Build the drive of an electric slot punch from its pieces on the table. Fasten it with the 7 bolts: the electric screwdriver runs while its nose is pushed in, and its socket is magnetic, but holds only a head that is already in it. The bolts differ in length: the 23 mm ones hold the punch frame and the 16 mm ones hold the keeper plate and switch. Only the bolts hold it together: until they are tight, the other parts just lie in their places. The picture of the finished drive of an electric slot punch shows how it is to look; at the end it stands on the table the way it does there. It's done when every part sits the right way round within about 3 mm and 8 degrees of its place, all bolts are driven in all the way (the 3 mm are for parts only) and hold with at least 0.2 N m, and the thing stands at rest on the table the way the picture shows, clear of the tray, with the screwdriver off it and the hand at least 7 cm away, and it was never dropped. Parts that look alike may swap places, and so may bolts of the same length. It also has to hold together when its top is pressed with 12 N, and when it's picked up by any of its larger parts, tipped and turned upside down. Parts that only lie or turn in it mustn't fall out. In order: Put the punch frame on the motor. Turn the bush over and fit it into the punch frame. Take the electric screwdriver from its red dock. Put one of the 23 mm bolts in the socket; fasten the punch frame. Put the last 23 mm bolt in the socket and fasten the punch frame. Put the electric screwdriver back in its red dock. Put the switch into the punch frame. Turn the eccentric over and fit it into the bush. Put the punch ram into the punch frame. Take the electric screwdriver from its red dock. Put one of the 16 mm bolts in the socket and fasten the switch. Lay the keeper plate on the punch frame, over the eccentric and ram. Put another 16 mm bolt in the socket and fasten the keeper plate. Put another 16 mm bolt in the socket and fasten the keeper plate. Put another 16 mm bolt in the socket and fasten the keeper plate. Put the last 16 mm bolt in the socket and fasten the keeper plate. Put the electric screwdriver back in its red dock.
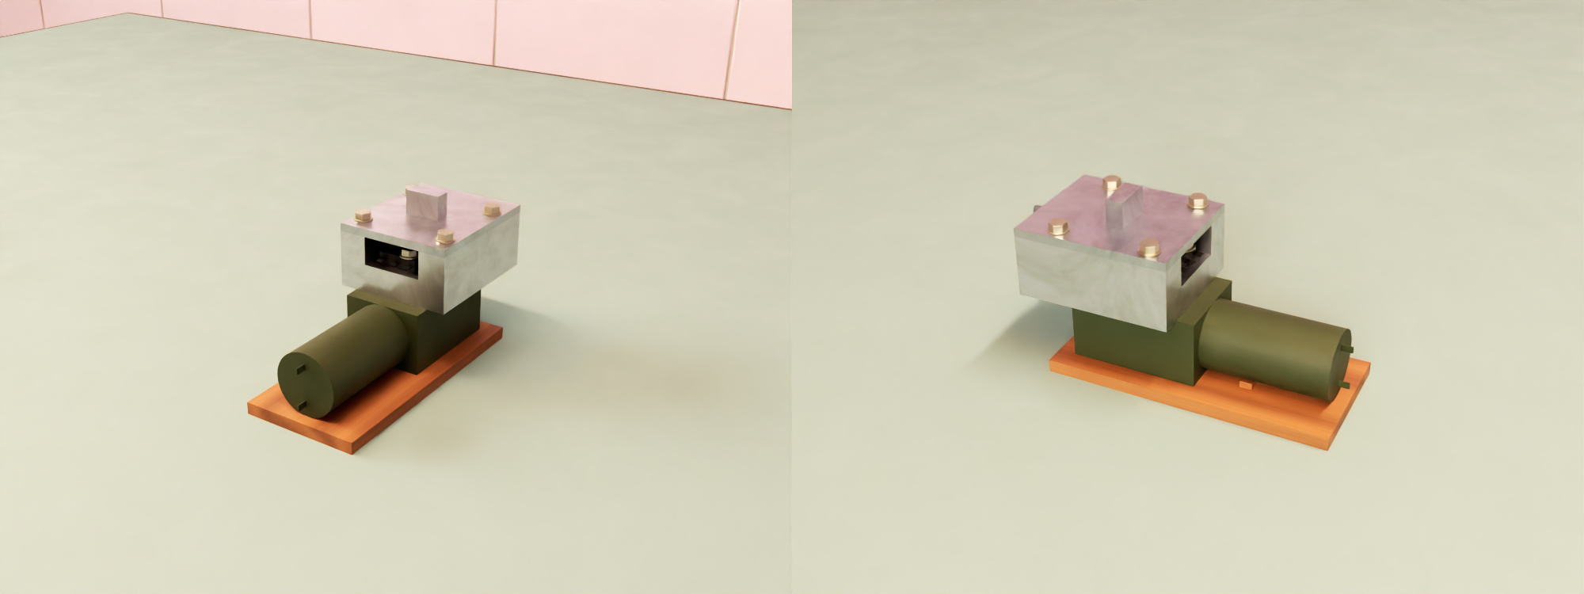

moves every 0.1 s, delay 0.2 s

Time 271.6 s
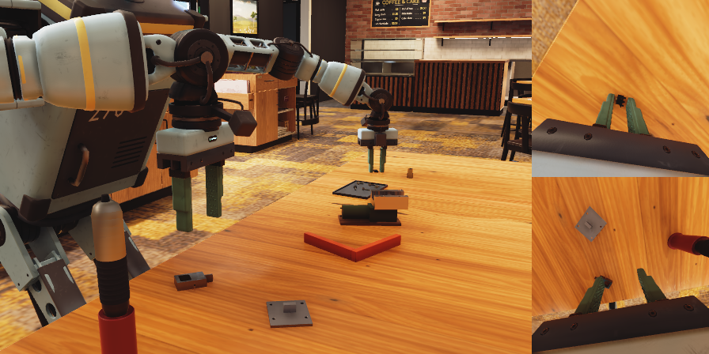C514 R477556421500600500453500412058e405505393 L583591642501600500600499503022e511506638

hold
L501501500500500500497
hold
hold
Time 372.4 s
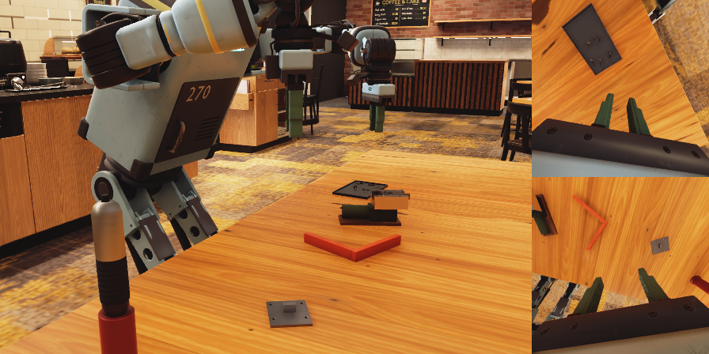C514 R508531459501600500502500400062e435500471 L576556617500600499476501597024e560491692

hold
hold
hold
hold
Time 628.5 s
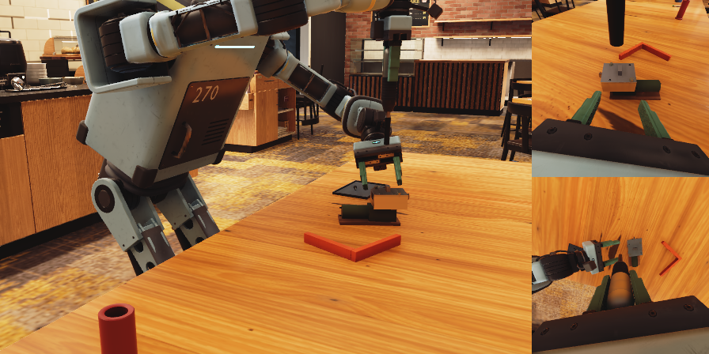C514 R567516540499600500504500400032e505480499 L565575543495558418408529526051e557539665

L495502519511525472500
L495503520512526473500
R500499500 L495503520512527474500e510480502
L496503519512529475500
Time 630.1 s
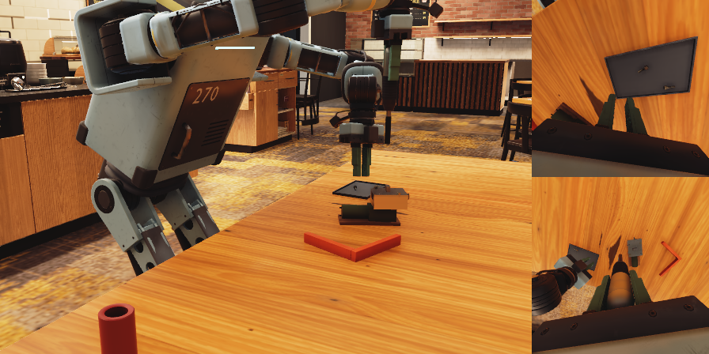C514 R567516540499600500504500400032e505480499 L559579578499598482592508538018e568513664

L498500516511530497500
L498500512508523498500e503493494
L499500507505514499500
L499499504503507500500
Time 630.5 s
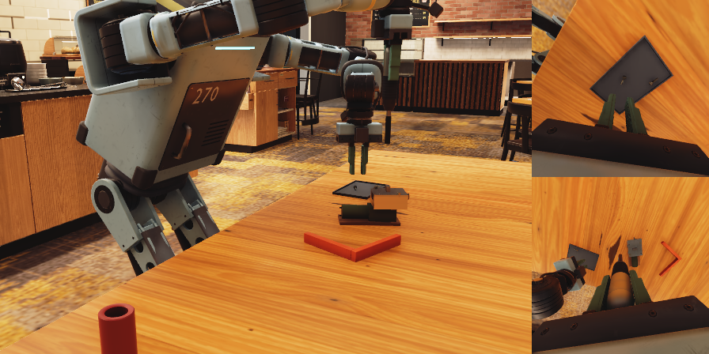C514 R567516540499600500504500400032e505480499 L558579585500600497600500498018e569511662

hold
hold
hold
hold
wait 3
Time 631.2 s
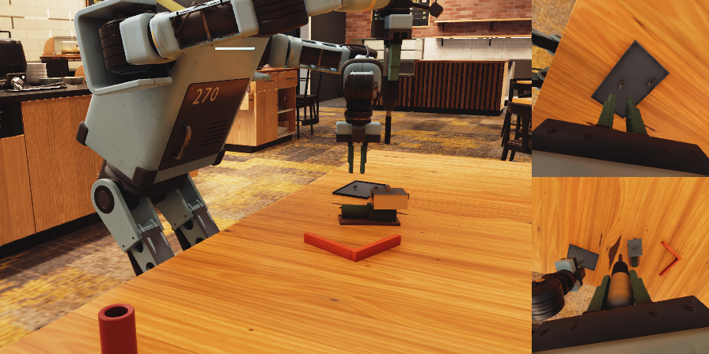C514 R567516540499600500504500400032e505480499 L558579586500600500599500488018e569510661

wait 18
L500501500500500500494
L499503500
L499508502500501500500
L500513503
L501518504
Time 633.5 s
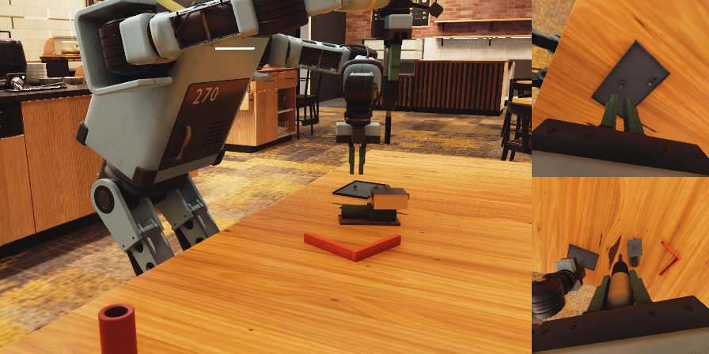C514 R567516540499600500504500400032e505480499 L558580586500600500599500488012e569510661

L501521505
L500519504499501500500
L499513502
L499508500
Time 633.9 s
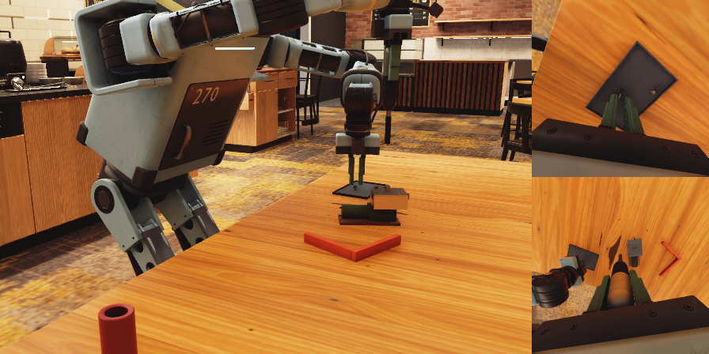C514 R567516540499600500504500400032e505480499 L558589588500600500599500487012e568514662

L499505499
L499502499
hold
L499502499500500500500
L499502499500500500488
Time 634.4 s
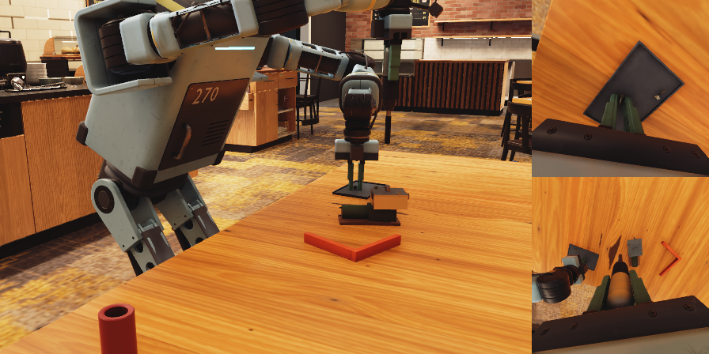C514 R567516540499600500504500400032e505480499 L558591588500600500599500487012e568515662

hold
hold
hold
hold
hold
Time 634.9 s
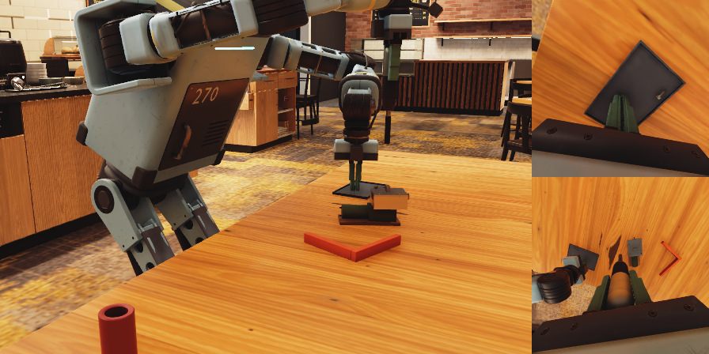C514 R566516540499600500504500400032e505480499 L557591588500600500599500486002e568515662

hold
hold
hold
hold
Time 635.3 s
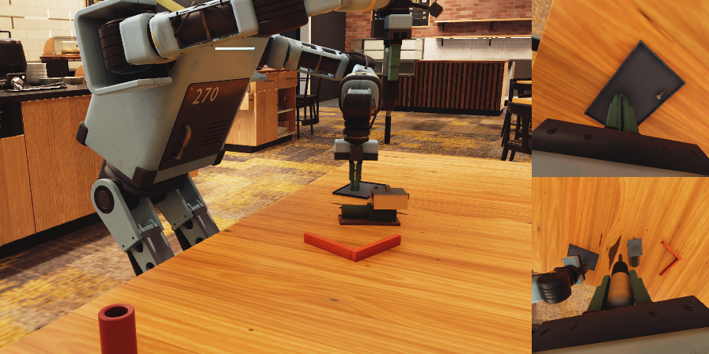C514 R567516540499600500504500400032e505480499 L557591588500600500599500487002e568515662

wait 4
L501500500
L501497500
L500491500
L499485500
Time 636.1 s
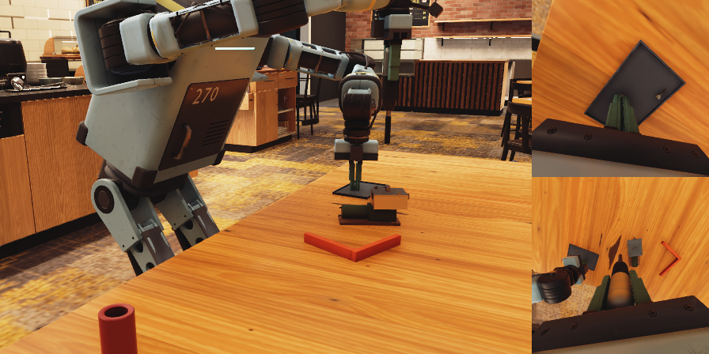C514 R567516540499600500504500400032e505480499 L558591588500600500599500487003e568515662

L500482497498505500500e501489502
L501482492494513500500
L502485486490522499500
L502491484487529498500
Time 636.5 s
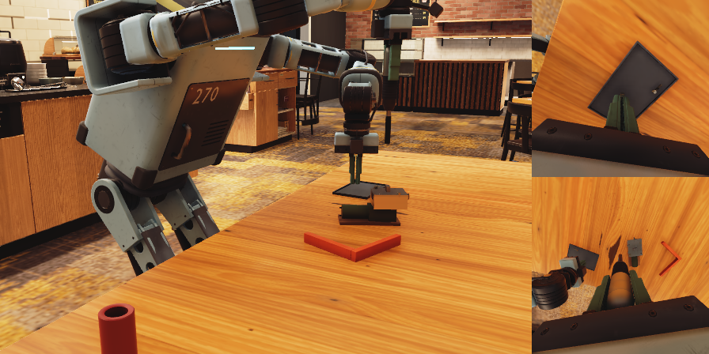C514 R567516540499600500504500400032e505480499 L558584587500600497598499481003e568511663

L503493482484533495500
L504493480483534493500e496497512
L505493479483534491500
L505493478484533489500
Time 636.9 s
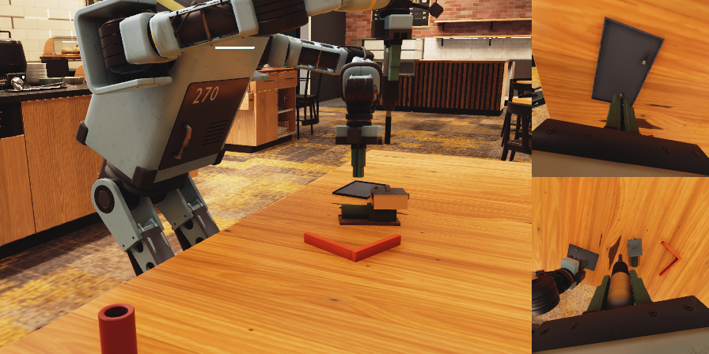C514 R567516540499600500504500400032e505480499 L559580579499597477580487441003e567510668

L504493479484532487500
L504494480483532485500
L503494481483531483500
L503493481483530481500e498499505
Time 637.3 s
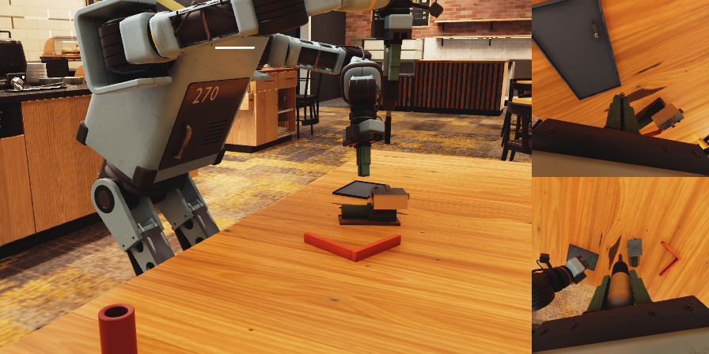C514 R567516540499600500504500400032e505480499 L561577570497589454538458417003e566511671

L503492481483528479500
L504491480482527478500
L504491481483525476500
L503490482483524474500
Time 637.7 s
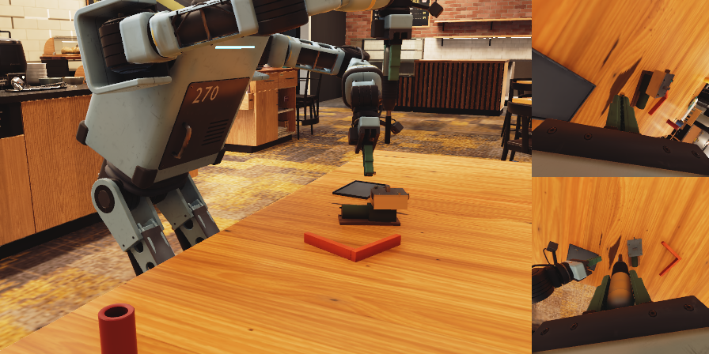C514 R567516540499600500504500400032e505480499 L562574561496575434485434427003e565511672

L503491482483522473500
L504491481482520472500
L504492482483518471500
L503492482483517470500
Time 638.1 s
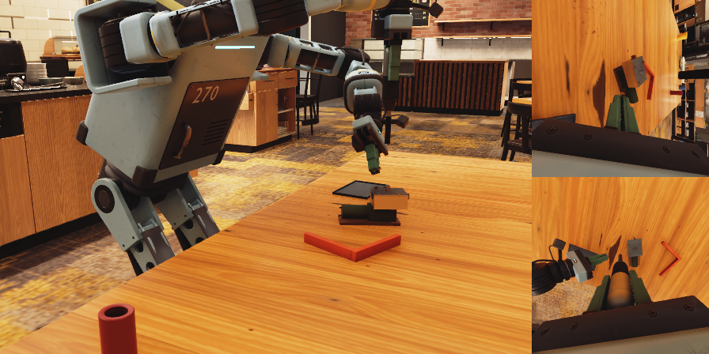C514 R567516540499600500504500400032e505480499 L563569552496556417437434459003e565512670

L503492483483515469500
L503491483482512468500
L503491485484509471500
L503493488487507476500
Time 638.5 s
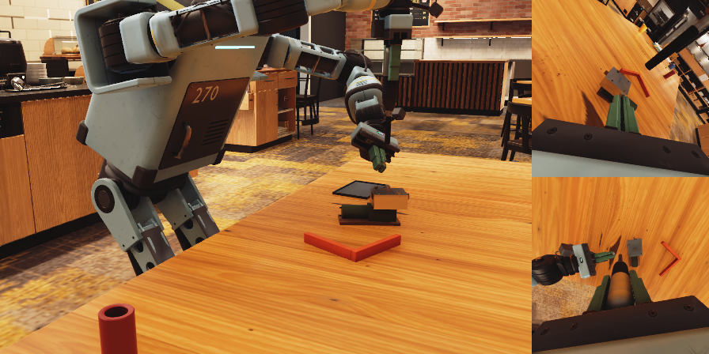C514 R567516540499600500504500400032e505480499 L565566545495537407409460489003e565516668

L502495491491504483500
L502497495494502490500
L501499498497501495500
hold
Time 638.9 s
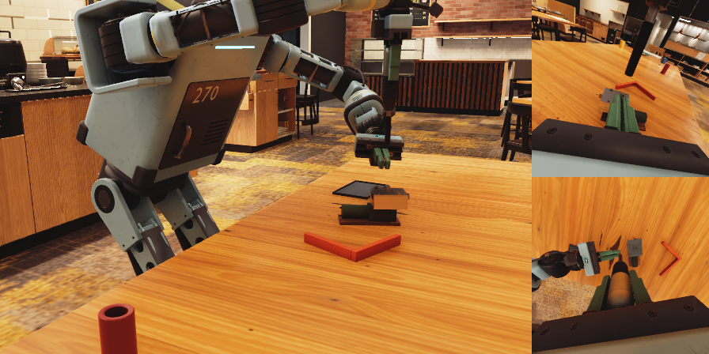C514 R567516540499600500504500400032e505480499 L566563540494520402400495505003e562527667

hold
hold
hold
hold
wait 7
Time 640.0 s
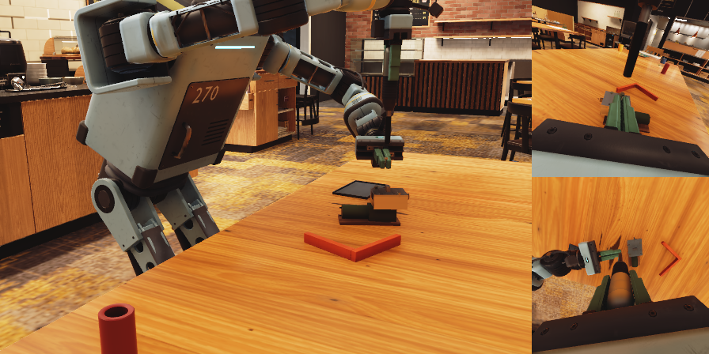C514 R567516540499600500504500400032e505480499 L566563539494517402400500506003e562529666

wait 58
R500500500
R500503500
R499507500
R499509499
R500512498
R500512499500498500500
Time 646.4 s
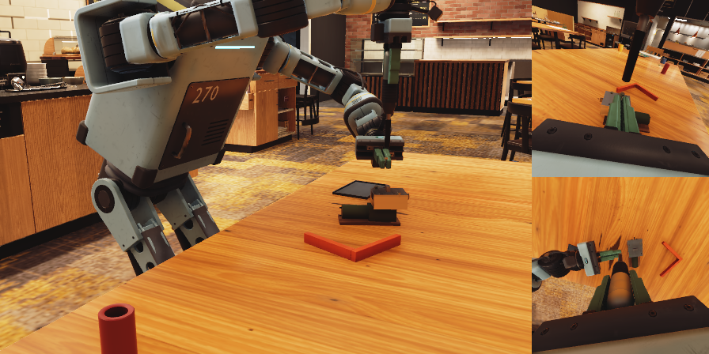C514 R567518540499600500504500400032e505481498 L566563539494517402400500506003e562529666

R500509500500493500500
R500505501500487500500e500500500 L500499501
R499502501500481500500
R498500501500475500500
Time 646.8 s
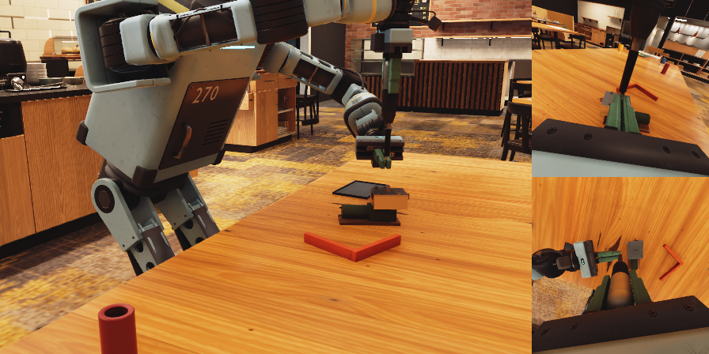C514 R567523540499600500514500401032e505484497 L566563539494517402400500506003e562528667

R498501500500471501500
R499500499500469500500
R500500500500468500500
R500500500500468500500e500498501
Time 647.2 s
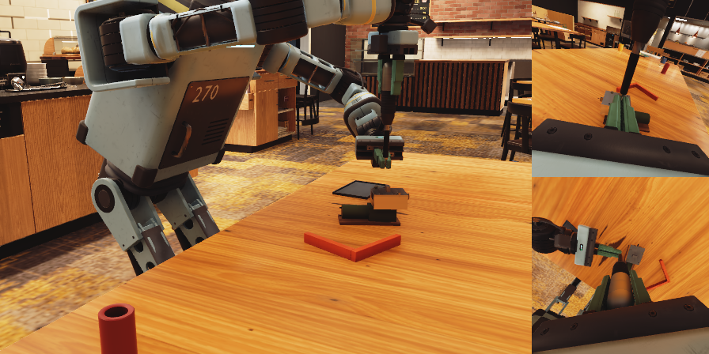C514 R566524540499600499554500416032e505485497 L566563539494518402400500506003e562528666

R500500501500470500500 Le500503501
R500500501500473500500e501500501
R500502501500477500500
R500498501500487500500
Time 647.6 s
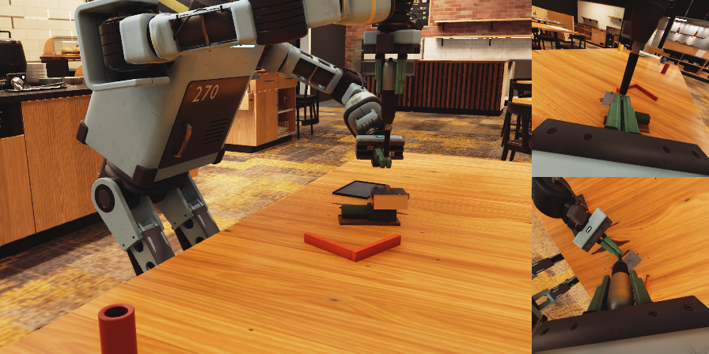C514 R566524540499600499583500444032e505484497 L566564539494518402400500506003e562528666

R499503500500505500500
R499502499500521500500
R500502499500534500500e500499499
R500502499499541501500
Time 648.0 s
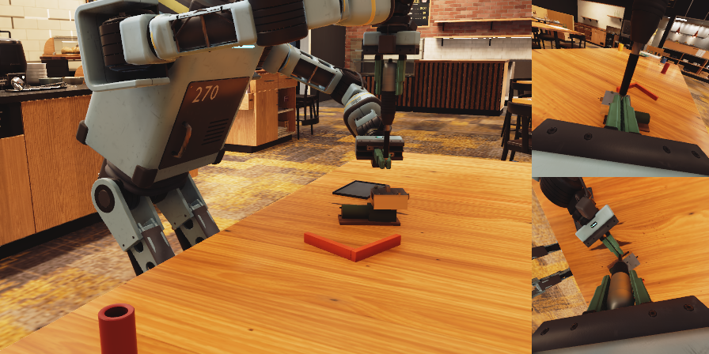C514 R566524540500600499584500446032e505485497 L566563539494518402400500506003e562529667

R500501499499544501500
R500499499499543500500 L501496500
R499502499500538500500e499498498
R499502499499530500500
